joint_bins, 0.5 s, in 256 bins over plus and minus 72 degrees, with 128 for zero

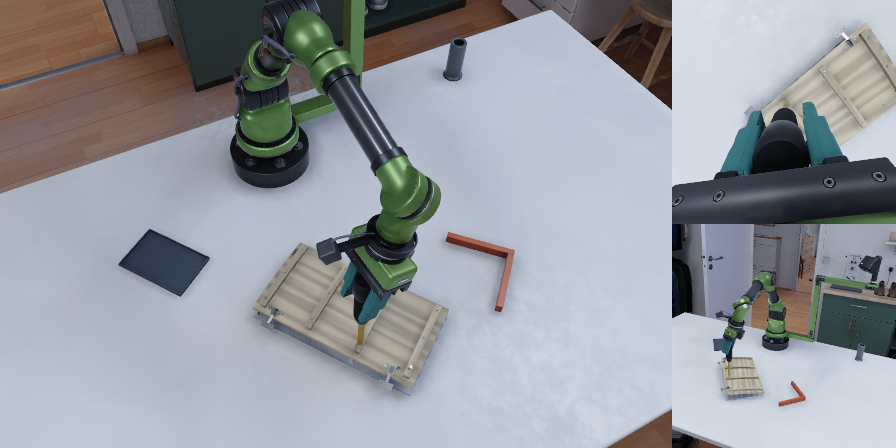R joints 0 32 3 73 -46 91 -115, 495 -46 201, 1 -29 -96, -100 -9 2, 39. Camera 854 -260 967, -53 26 -81, 45 90 0

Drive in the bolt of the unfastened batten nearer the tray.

128 128 128 129 129 126 129 0
